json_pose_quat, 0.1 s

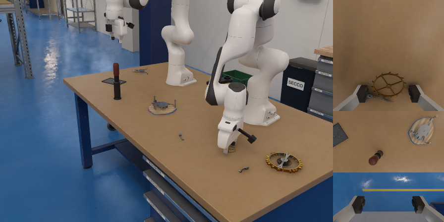R 567 -231 376, 0 0 -100, 0 100 0, 80. L 393 519 15, 0 0 -100, 92 39 0, 68. Camera 1313 1358 713, -52 -76 -40, -83 56 2
{"right": {"position": [0.567, -0.231, 0.376], "rotation": [0.001, 0.000, -1.000, -0.001], "gripper": 0.080}, "left": {"position": [0.393, 0.519, 0.015], "rotation": [0.001, 0.553, 0.833, -0.001], "gripper": 0.068}}

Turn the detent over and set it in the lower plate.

{"right": {"position": [0.567, -0.230, 0.376]}, "left": {"position": [0.394, 0.519, 0.014]}}
